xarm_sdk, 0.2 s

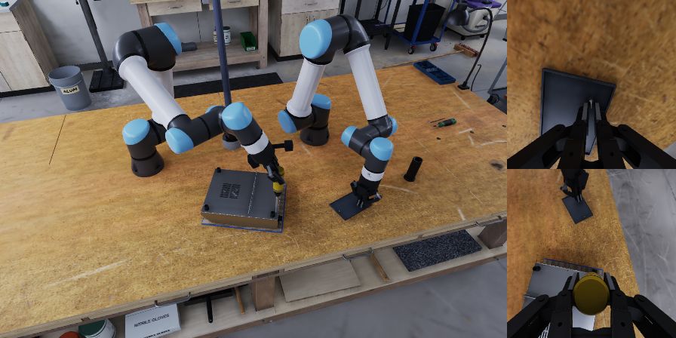R 534 67 267, 8 46 -88, 98 -20 -1, 36. L 540 425 29, 2 -4 -100, 86 51 -1, 7. Camera 1235 -184 999, -71 17 -69, 25 97 -2
right.set_servo_cartesian([533.7, 67.3, 267.4, -179.4, -28.0, 78.4])
right.set_gripper_position(357)
left.set_servo_cartesian([540.0, 425.5, 28.6, -179.6, 2.4, 120.9])
left.set_gripper_position(74)

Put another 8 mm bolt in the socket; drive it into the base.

right.set_servo_cartesian([533.8, 67.3, 265.2, -179.3, -27.9, 78.3])
right.set_gripper_position(261)
left.set_servo_cartesian([540.0, 425.4, 28.1, -179.6, 2.4, 120.9])
left.set_gripper_position(86)
